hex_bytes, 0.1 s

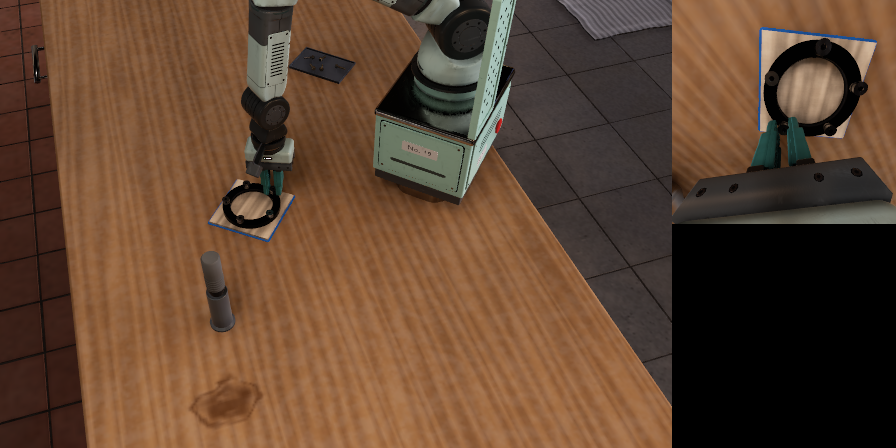R -131 1129 1102, 1 100 0, -100 1 9, 15. Camera 1928, 0 75 66, 100 0 0

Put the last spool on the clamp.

80080080D800800800E67
